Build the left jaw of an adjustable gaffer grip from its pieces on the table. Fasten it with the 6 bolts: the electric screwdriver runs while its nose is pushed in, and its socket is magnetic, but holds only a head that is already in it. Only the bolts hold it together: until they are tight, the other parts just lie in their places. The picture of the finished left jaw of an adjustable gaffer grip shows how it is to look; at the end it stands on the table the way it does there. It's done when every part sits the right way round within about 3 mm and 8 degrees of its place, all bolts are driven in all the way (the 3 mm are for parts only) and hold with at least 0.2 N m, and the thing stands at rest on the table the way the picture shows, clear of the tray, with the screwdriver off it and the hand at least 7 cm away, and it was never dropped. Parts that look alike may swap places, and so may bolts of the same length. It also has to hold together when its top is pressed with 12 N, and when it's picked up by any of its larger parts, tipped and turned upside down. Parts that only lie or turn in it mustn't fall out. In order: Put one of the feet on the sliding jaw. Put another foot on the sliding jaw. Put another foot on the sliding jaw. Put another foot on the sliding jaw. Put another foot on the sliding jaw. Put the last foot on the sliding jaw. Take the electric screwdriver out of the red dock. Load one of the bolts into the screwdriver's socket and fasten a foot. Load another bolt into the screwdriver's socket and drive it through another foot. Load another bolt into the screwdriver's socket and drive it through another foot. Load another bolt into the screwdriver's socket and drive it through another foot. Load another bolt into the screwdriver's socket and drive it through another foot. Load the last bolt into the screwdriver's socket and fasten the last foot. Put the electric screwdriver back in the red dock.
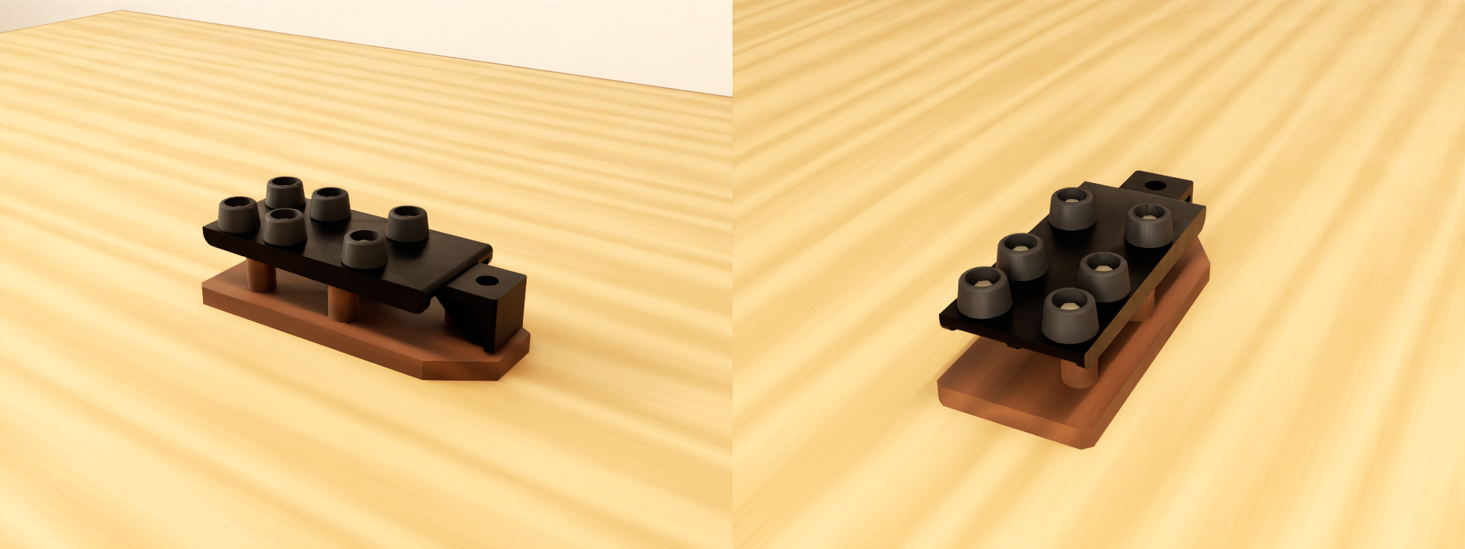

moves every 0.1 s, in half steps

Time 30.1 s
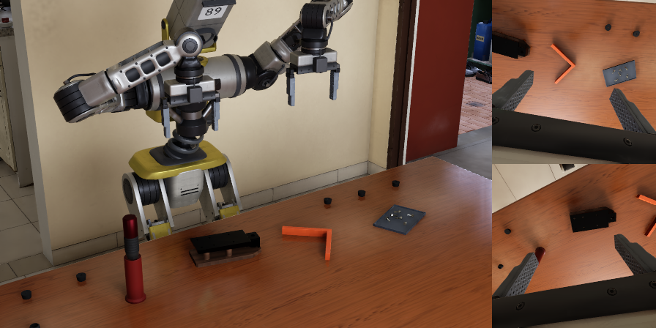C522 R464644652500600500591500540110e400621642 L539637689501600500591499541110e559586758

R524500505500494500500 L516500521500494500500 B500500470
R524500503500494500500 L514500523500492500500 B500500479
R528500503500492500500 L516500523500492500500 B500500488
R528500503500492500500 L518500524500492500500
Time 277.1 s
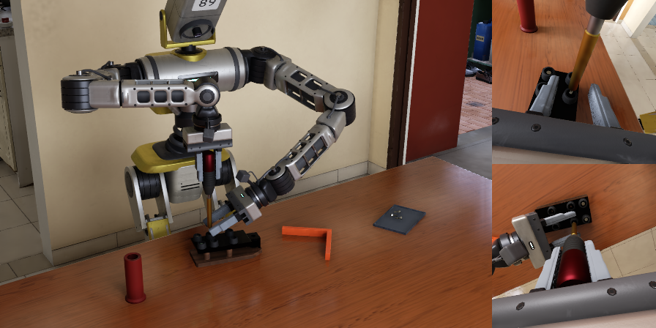C522 R475673649500600500406500467032e403617644 L474707649417547471467500594044e561649715

R500506500
R498508502
R498508502
R500508500
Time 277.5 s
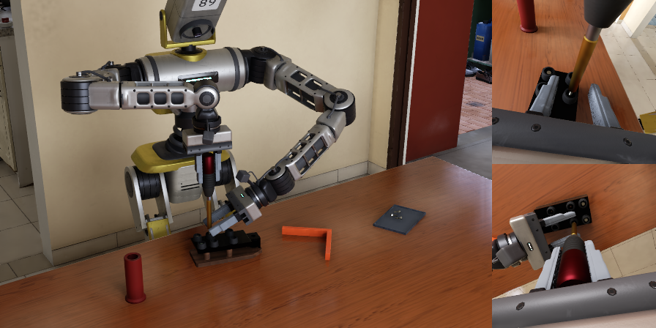C522 R475674649500600500406500467032e403618644 L474707649417547471467500594044e561649715

R500508500
R500506500
hold
R500502500
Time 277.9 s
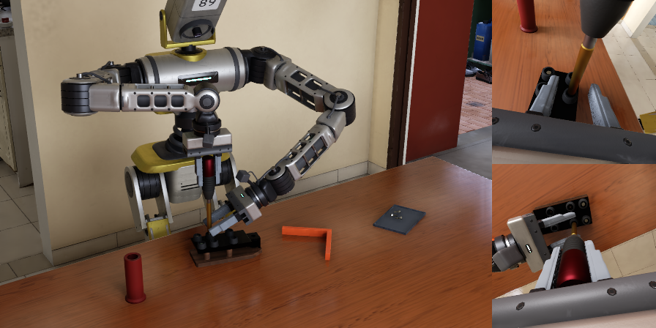C522 R475676649500600500406500467032e403619644 L474707649417547471467500594044e561649715

hold
hold
hold
hold
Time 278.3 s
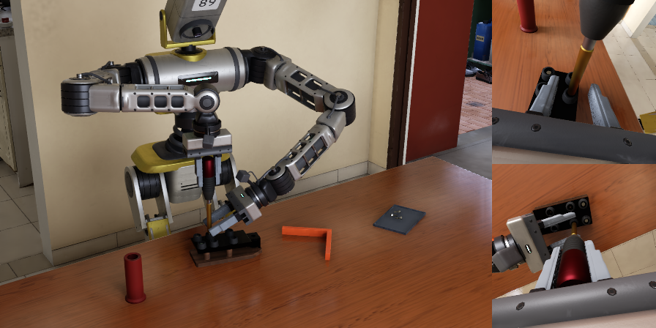C522 R475676649500600500406500467032e403619644 L474707649417547471467500594044e561649715

hold
hold
hold
hold
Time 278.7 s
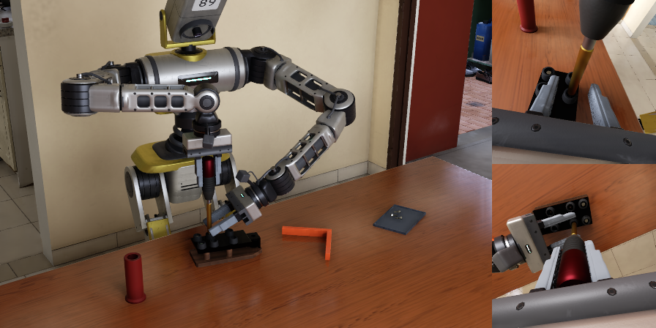C522 R475676649500600500406500467032e403619644 L474707649417547471467500594044e561649715

R500500500
R500502500
R500504502
R500504502
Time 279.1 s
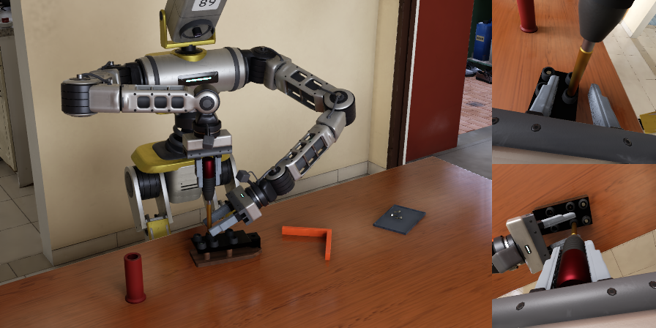C522 R475677649500600500406500467032e403619644 L474707649417547471467500594044e561649715

R500504500
hold
R500502500
hold
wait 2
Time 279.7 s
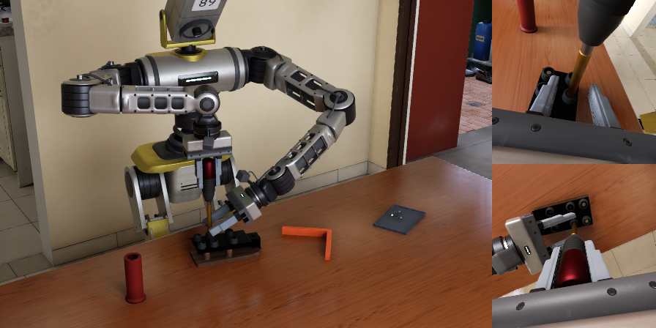C522 R475678649500600500406500467032e403619644 L474707650417547471467500594044e561649715

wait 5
R498504500
R498508500
R500512500e502498500
R500514500
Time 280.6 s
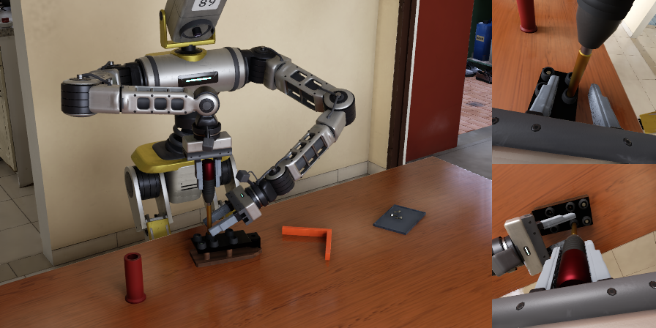C522 R475678649500600500406500467032e403619644 L473707650417547471467500594044e561649715

hold
hold
R500510502
hold
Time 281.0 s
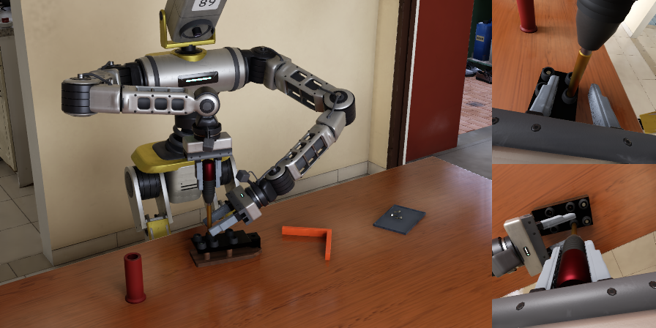C522 R475679649500600500406500467032e403619644 L474707650417547471467500594044e561649715

hold
hold
hold
R500510500
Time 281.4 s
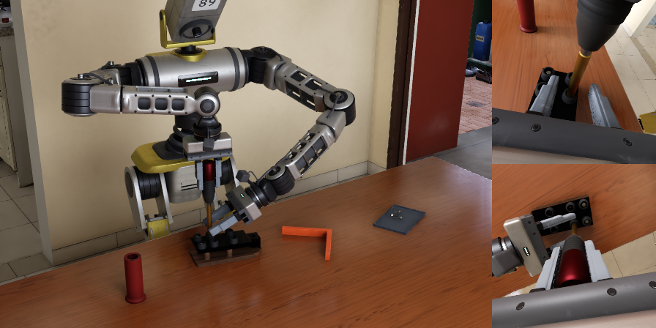C522 R475679649500600500406500467032e403619644 L474707650417547471467500594044e561649715

hold
R500510502
R498510502
hold
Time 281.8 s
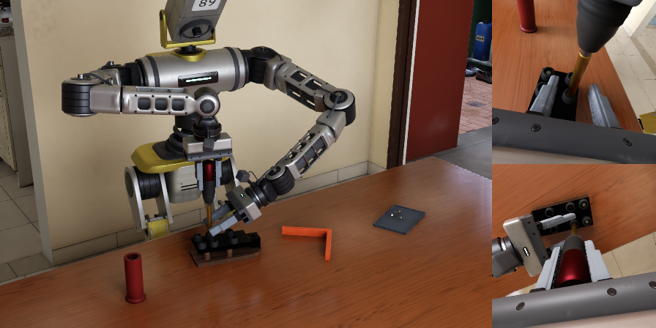C522 R475679649500600500406500467032e403619644 L474707650417547471467500594044e561649715

R498510500
R500512502
hold
hold
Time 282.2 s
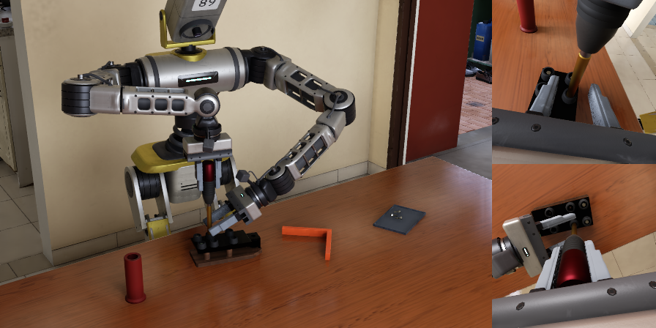C522 R475679649500600500406500467032e403619644 L474707650417547471467500594044e561649715

R498512500
hold
hold
R500512500 L500500498500500500471
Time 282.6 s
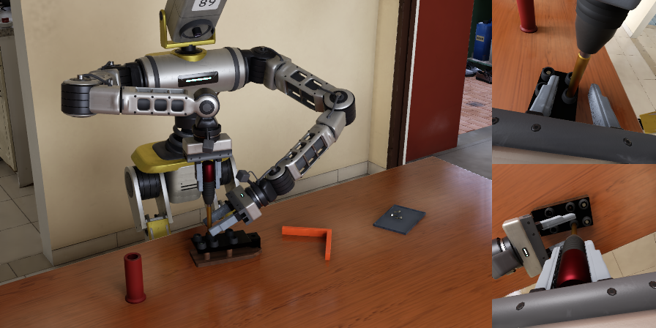C522 R475679649500600500406500467032e403619644 L474707650417547471467500594043e561649715

hold
L502498498
L502500498
R498512502
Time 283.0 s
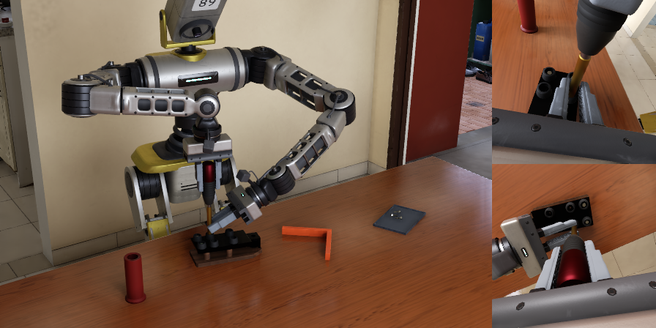C522 R475680649500600500406500467032e403619644 L474707649417547471467500594015e561649715

L500506500
L500508500
L500508498
L500508498
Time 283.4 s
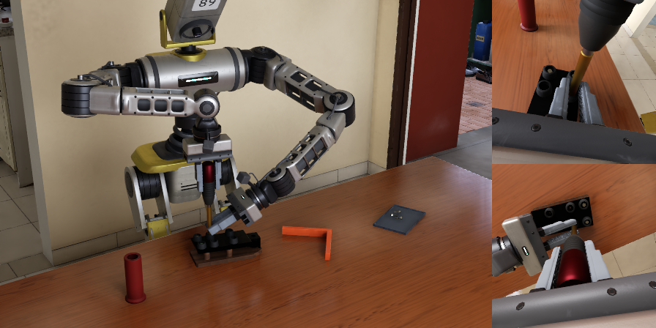C522 R475680649500600500406500467032e403620644 L474708649417547471467500594015e561650715

hold
R500510500
hold
hold
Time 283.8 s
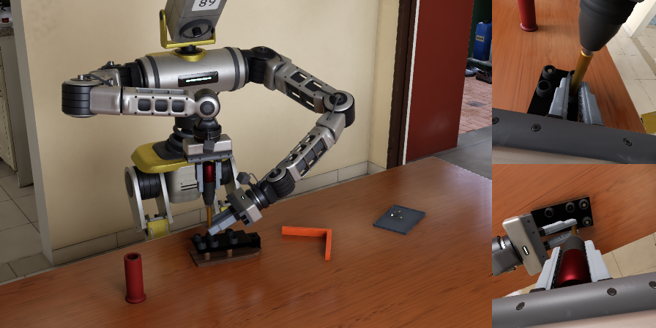C522 R475680649500600500406500467032e403620644 L474708649417547471467500594015e561650715

hold
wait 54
R498506500
R498498500
R498490500
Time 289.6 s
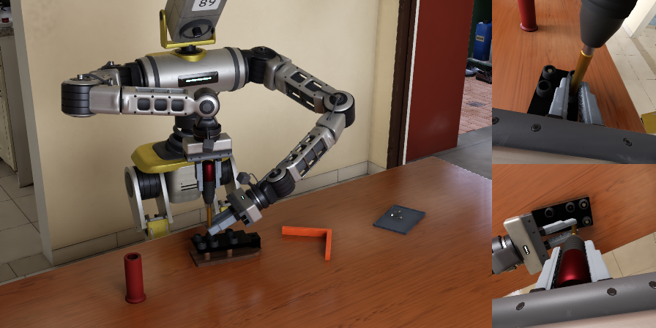C522 R475679649500600500406500467032e403619644 L474708649417547471467500594015e561650715

R498482500
R498470500
R498458500
R500450500 L502500502
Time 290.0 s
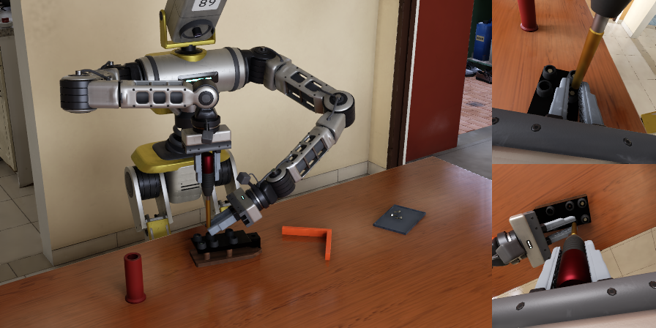C522 R474673649500600500406500467032e402617644 L474708649417547471467500594015e561650715

R502428500 L509490504
R504418501 L521478508e515474509
R504428501 L534472513
R502454500 L546474515
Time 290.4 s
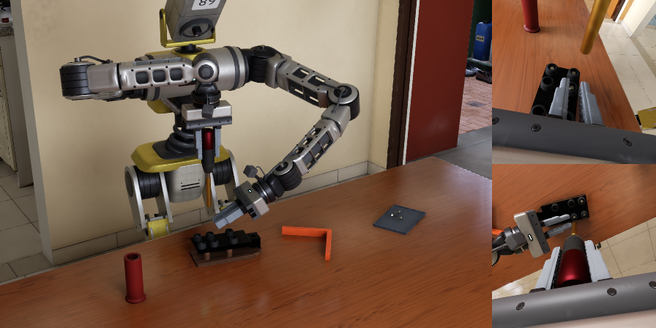C522 R475657649500600500406500467032e403610646 L480704651417547471467500594015e564646718

R500480500 L552478518
R500494500 L553480520504498499496
L553488522517492497500
R501498496 L558496527531484496500
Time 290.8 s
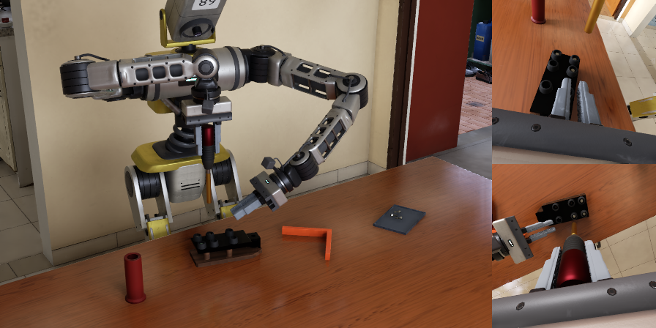C522 R475656649500600500406500467032e403609646 L491700656419551471462493592011e570640725

R505500487 L575502535544476494500
R508500477 L590506540550470493500e519430530
R512500470e512502500 L595506545551468491500
R512500470 L595504547547466491500e518450546
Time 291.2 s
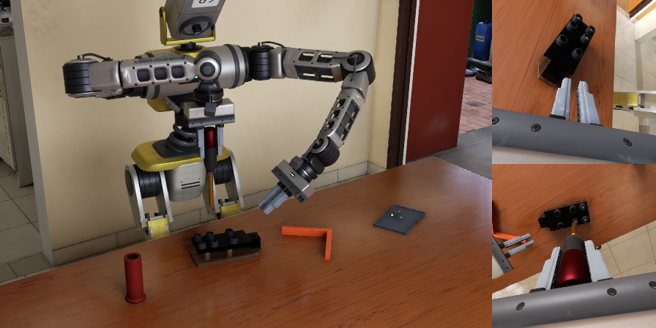C522 R477656644500600501406500467032e405608646 L511701665428565474442465574011e575627732

R507500475 L594508549545466490500e520472557
R505494483 L595506547543464490500e518482556
L591508544545462488500e514488552
L590508542543458488500e513492547
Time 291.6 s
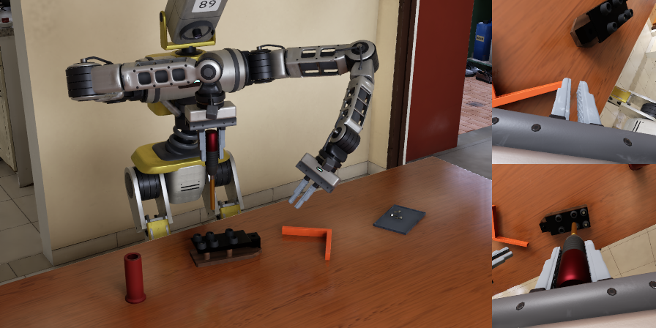C522 R478656641500600500406500467032e406611646 L531702675440577479422451540011e579622744

L590506540541456488500e513496549
L592506542539454487500e511504549
L590506542538454485500e509510551
L588504541536452484500e507514548
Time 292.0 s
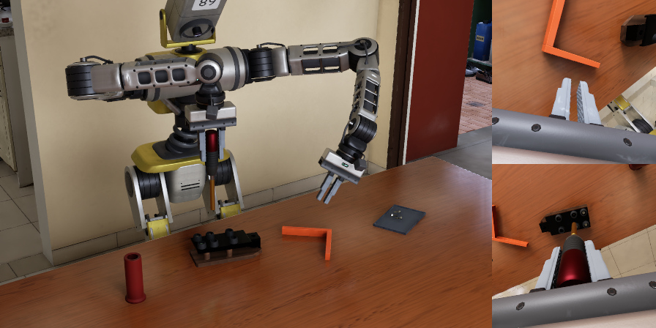C522 R478656641500600500406500467032e406610646 L550704684455588484411454497011e581623756

L586504539532450484500e506518544
L588508539530450483500e504522542
L590512542528450483500
L589516544526448483500e500514533
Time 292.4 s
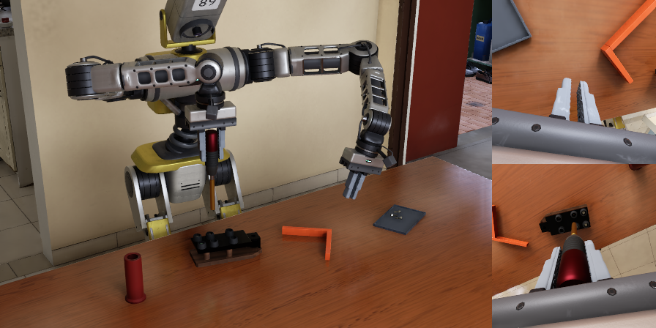C522 R478656641500600500406500467032e406610646 L570705693471595490416470455011e582627765

L592516542522448482500
L594520543520448481500
L594520543518446479500
L588524541516446479500
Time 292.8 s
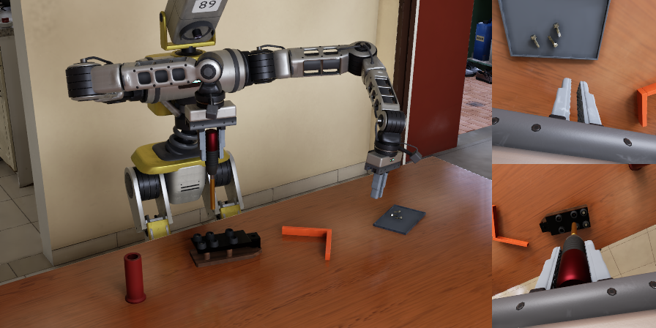C522 R478656641500600500406500467032e406611646 L590710702489599496439489422011e582628770

L576522537512450478500e500516512
Re500492500 L561522530510458482500
L543528521504474489500e500512500
Re500492500 L526530511501490494500
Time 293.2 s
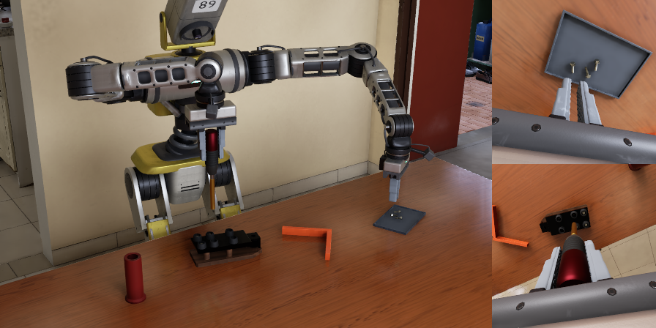C522 R478657641500600500406500467032e406610646 L601716708500600500460500408011e582630771

L513530509e501516496
Re500492498 L504518501500500500500
L500512502e500510500
Re500494498
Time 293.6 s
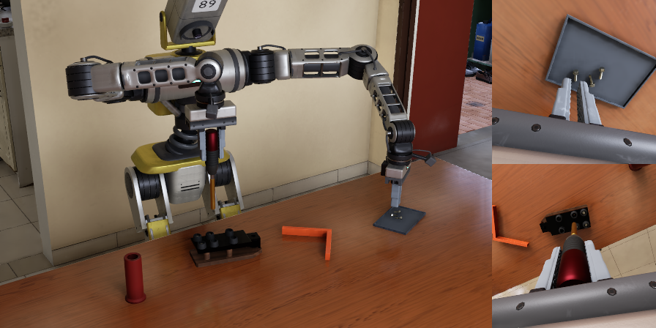C522 R478656641500600500406500467032e406610646 L602719708500600500461500408011e582631769

Le499508506
Re500494500
Le499508506
Re500492500
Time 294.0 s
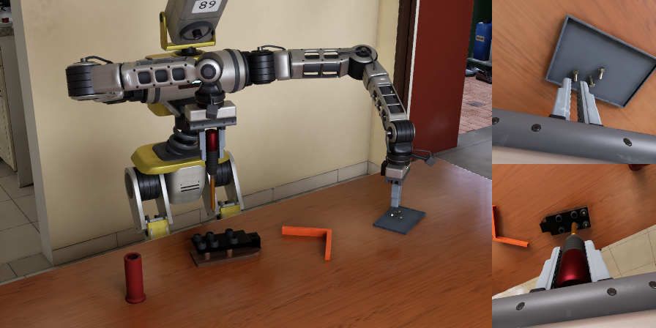C522 R478656641500600500406500467032e406610646 L602719708500600500461500408011e582631769

Le499506504
Re500494498
Le499508504
Re500492500
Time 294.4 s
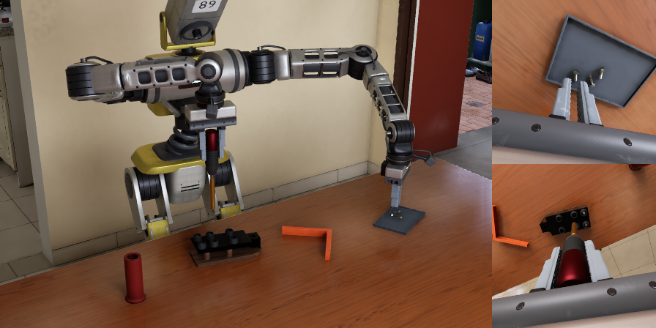C522 R478657641500600500406500467032e406610646 L602719708500600500461500408011e582631769

L500502502e499508504
Re500492498
Le499508504
Re500492498
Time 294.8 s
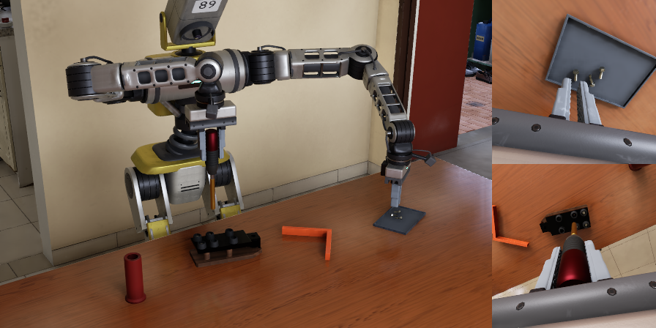C522 R478656641500600500406500467032e406610646 L602719708500600500461500408011e582631769

Le499508506
Re500492498
Le499508506
Re500492498
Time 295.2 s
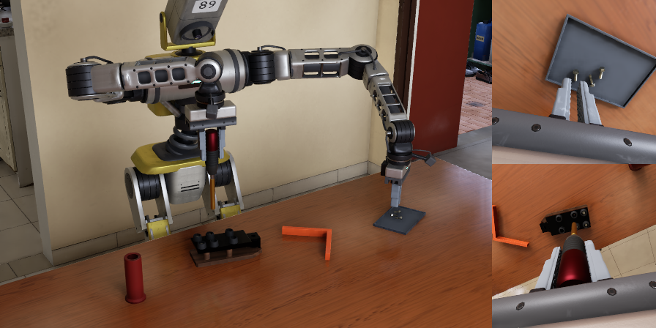C522 R478657641500600500406500467032e406610646 L602719708500600500461500408011e582631769

Le499510506
Re500492498
Le499508504
Re500492498
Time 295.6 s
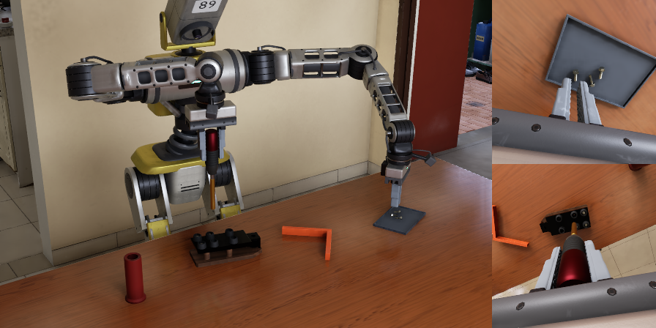C522 R478656641500600500406500467032e406610646 L602719708500600500461500408011e582631769

Le499508506
Re500492500
Le499508506
hold
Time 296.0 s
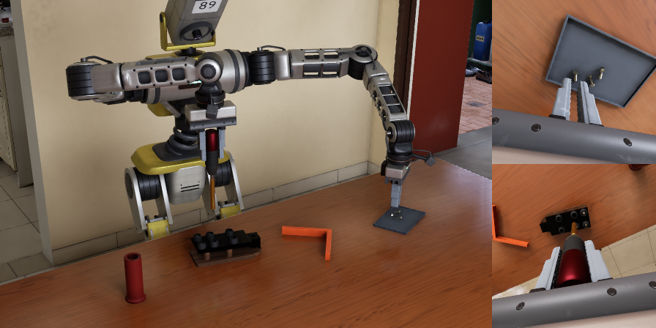C522 R478656641500600500406500467032e406610646 L602719708500600500461500408011e582631769

hold
hold
hold
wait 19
L500502500
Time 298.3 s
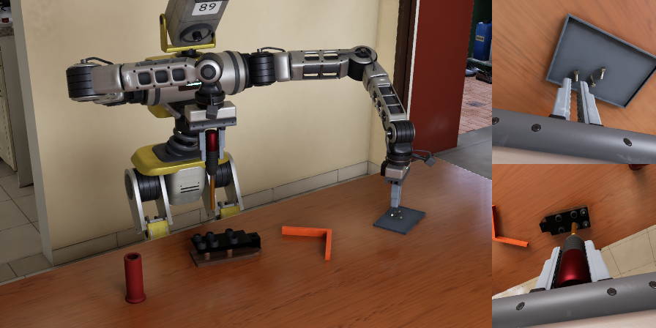C522 R478656641500600500406500467032e407611646 L602719708500600500461500408011e582632770

L500506500500504500500
L500510498500510500500
L500512498500512500500e500510500
L498514500500512500500
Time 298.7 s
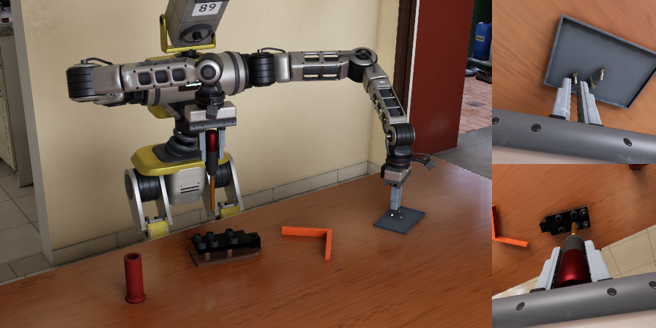C522 R478656641500600500406500467032e407611646 L602721708500600500454500411011e582633769

L500516502500508500500
L500514500e500510498
L500514500
L500512500
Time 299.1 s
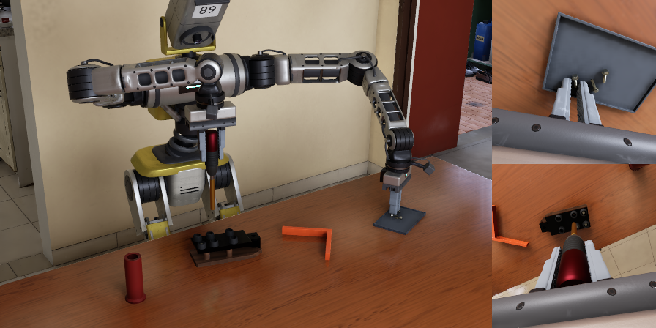C522 R478656641500600500406500467032e407612647 L602724708500600500452500412011e582635769

hold
hold
L500504500500500500489
hold
